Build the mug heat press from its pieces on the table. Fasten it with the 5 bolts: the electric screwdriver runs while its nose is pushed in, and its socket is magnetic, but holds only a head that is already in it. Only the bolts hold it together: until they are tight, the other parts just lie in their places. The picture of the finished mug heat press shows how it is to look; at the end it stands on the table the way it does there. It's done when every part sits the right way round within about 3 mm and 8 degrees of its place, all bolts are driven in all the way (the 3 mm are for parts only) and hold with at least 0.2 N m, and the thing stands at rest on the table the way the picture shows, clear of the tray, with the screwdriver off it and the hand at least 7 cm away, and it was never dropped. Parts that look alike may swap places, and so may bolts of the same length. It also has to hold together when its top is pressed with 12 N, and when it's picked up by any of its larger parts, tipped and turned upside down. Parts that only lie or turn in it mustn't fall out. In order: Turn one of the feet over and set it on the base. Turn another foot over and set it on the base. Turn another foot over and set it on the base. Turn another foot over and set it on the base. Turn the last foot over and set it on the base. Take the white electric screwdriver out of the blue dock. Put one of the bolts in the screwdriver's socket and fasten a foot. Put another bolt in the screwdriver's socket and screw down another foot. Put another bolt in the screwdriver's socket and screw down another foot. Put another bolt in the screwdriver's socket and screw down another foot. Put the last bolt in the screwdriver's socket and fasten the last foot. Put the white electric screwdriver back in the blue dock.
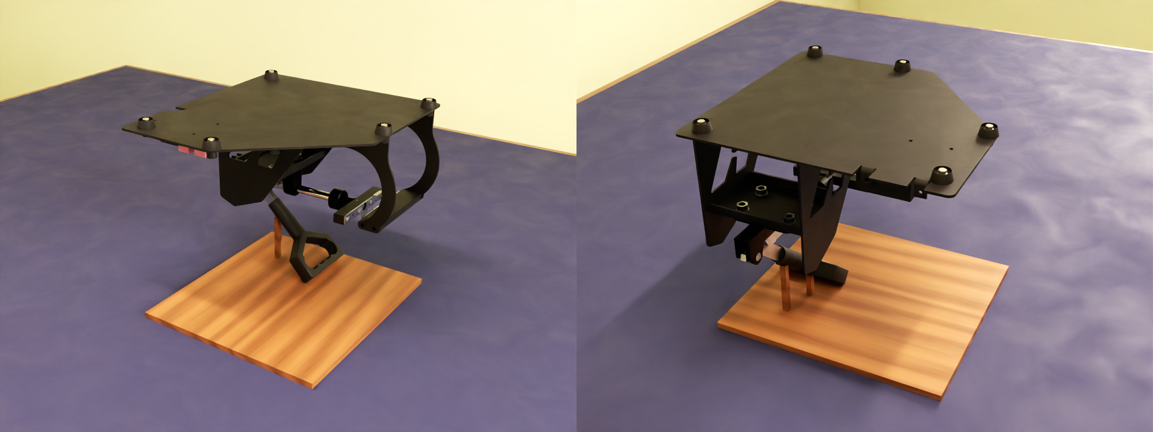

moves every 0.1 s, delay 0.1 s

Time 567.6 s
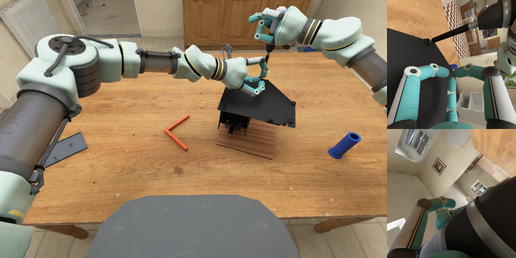C551 R541553397418501557444516419002t500500636i495497583m514484580e615568299 L554588371593534517530407520013t500514633i512493633m487493633e442547324

Rm465518440
R498498499m466518441
Rm465518440
Rm466518441
R499499499m465518440
R498500499m466518441
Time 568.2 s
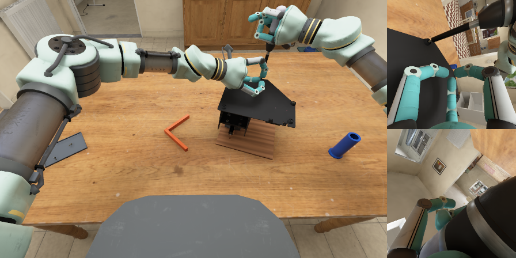C551 R541552397418501557444516419002t500500636i495497583m514484580e614568299 L554587371593534517530407520013t500514633i512493633m487493633e442547324

R498500498m465518440
R498500498m466518441
Rm465518440
R499500499m466518441
Rm465518440
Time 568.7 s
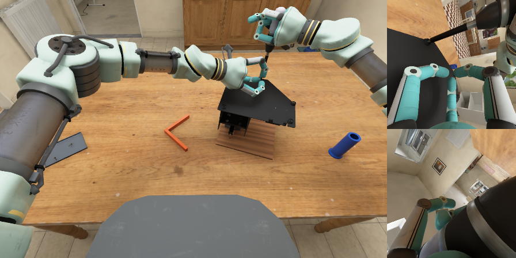C551 R541553397418501557444516419002t500500636i495497583m514484580e614568299 L554587371593534517530407520013t500514633i512493633m487493633e442547324

R498500498m466518441
Rm465518440
R499499497m466518441
R499499498m465518440
R499500498m466518441
